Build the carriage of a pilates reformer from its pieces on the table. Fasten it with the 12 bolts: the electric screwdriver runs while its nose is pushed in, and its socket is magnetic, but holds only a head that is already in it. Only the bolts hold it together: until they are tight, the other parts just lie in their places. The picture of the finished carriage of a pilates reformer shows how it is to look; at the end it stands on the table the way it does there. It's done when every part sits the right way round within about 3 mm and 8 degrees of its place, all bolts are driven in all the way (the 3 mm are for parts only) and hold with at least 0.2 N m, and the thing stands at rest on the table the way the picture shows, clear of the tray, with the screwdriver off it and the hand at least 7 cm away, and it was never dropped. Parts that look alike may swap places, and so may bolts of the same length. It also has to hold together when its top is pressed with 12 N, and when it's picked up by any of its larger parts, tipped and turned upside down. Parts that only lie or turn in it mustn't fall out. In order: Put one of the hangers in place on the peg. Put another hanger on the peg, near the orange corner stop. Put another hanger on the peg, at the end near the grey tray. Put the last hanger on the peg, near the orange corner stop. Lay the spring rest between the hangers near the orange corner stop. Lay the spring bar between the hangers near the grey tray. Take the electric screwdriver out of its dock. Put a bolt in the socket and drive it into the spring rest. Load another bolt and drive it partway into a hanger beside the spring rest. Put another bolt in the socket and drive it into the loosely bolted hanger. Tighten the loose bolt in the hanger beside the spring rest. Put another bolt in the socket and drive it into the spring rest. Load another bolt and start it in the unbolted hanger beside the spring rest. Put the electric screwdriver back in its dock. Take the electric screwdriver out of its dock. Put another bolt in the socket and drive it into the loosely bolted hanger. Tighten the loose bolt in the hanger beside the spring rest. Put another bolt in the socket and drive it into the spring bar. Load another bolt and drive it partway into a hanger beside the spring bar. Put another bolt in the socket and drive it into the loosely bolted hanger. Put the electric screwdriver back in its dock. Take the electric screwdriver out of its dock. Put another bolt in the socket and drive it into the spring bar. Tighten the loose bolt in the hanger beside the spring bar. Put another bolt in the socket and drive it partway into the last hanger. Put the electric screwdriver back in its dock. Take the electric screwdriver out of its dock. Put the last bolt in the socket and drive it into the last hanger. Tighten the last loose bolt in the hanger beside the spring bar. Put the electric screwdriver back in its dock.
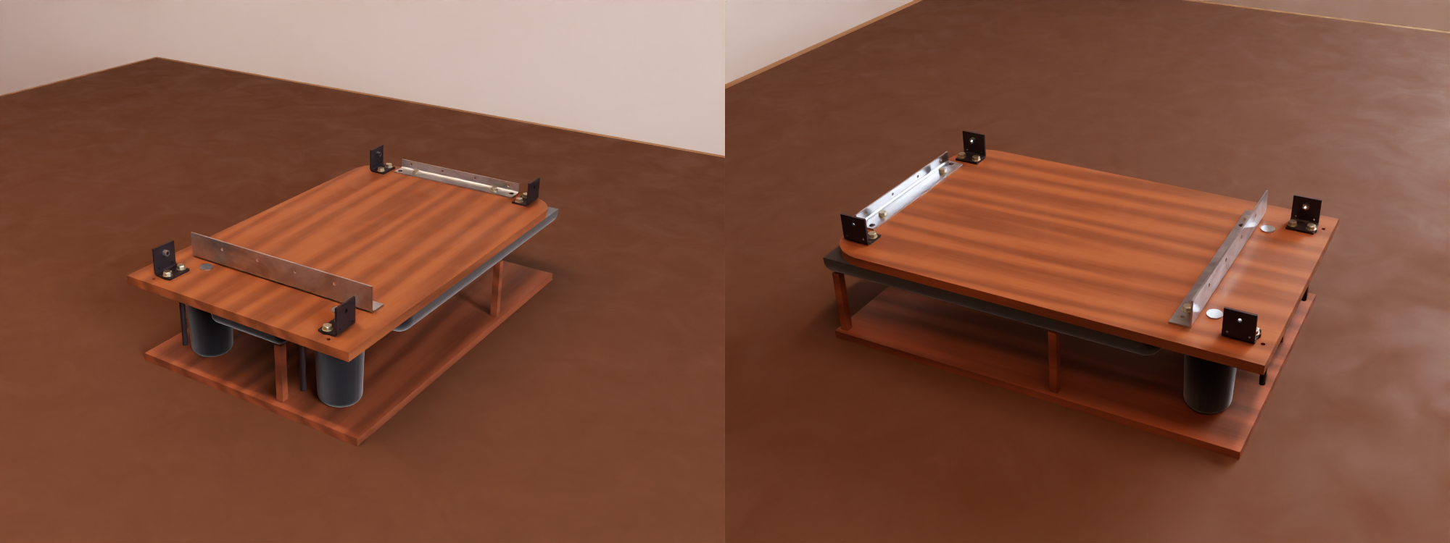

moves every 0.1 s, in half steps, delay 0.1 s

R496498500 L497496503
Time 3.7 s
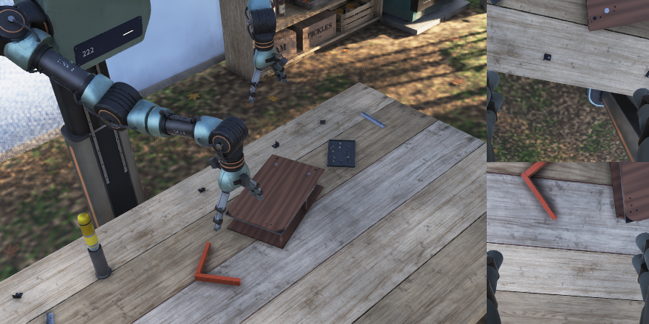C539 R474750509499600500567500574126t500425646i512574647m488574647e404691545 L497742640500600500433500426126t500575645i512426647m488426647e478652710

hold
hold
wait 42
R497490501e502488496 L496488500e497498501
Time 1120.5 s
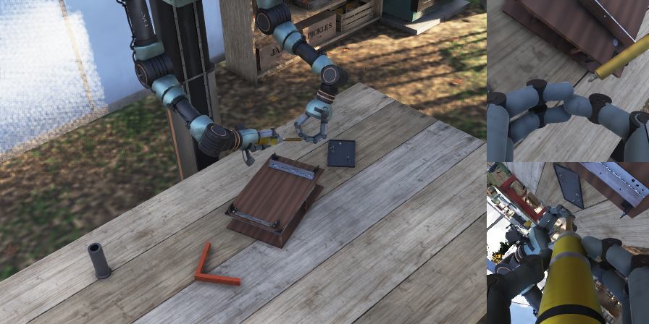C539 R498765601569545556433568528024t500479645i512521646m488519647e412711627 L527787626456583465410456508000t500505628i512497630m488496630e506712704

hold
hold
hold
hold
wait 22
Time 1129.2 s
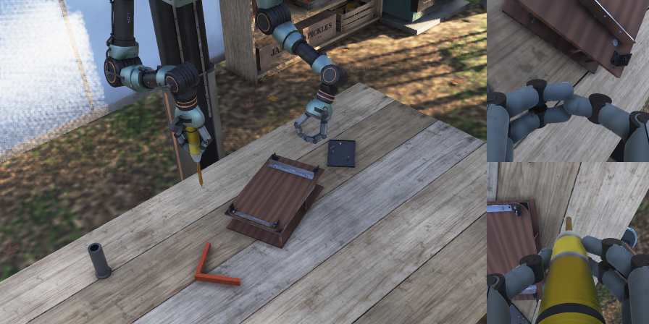C539 R444748573502600501413501550024t500479645i512521646m488519647e388710628 L527787626456583465410456508000t500505628i512497630m488496630e506712704

R498496504
hold
hold
hold
B500501500
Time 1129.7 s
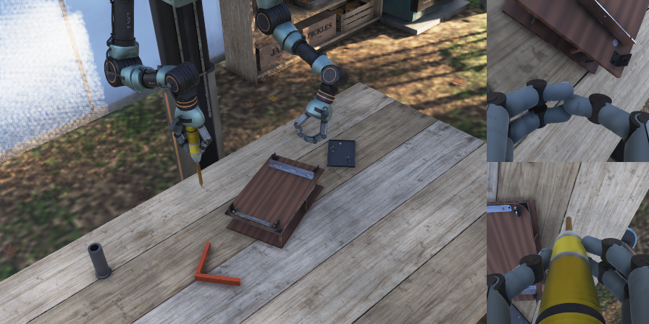C539 R444748574502600501413501550024t500479645i512521646m488519647e388710628 L527787626456583465410456508000t500505628i512497630m488496630e506712704

B501508500
B503520500
B505533500
B506544501
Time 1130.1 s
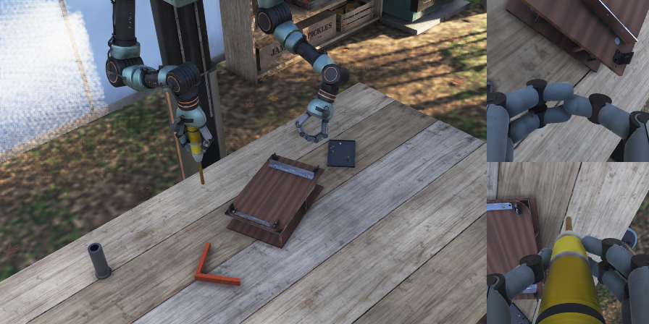C539 R447748575503600501413502550024t500479645i512521646m488519647e396710632 L531787628457583465410457507000t500505628i512497630m488496630e513712708

B507552501
B508558501
B508562501
B508563501
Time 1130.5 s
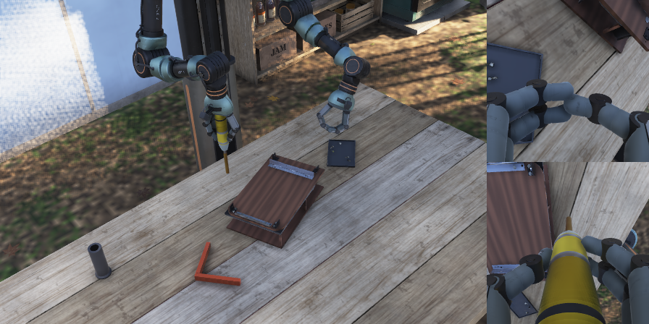C539 R470747589502600501413501549024t500479645i512521646m488519647e417710645 L553787641457583465410456507000t500505628i512497630m488496630e534712722

B509561501
B508555501
B507548501
B505538501
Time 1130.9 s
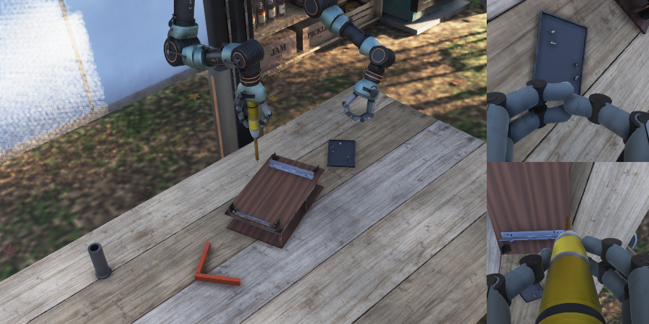C539 R492747603502600501413501549024t500479645i512521646m488519647e438710657 L576788655456583464411456507000t500505628i512497630m488496630e555712735

B504528501
B502515500
hold
hold
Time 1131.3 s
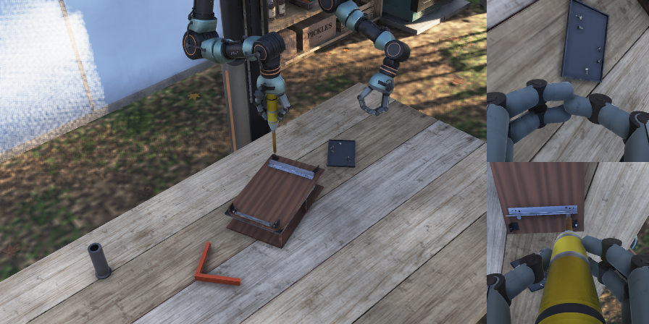C539 R502747608502600501413501549024t500479645i512521646m488519647e445710661 L585788661456583464411456507000t500505628i512497630m488496630e562712739

hold
hold
hold
hold
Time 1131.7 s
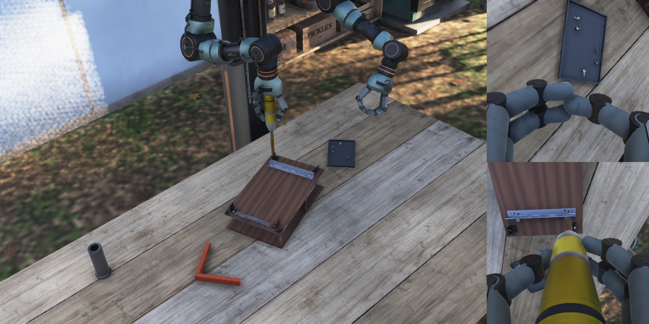C539 R500748607502600501413501549024t500479645i512521646m488519647e445710661 L583787660457583465410456507000t500505628i512497630m488496630e562712739

hold
hold
hold
hold
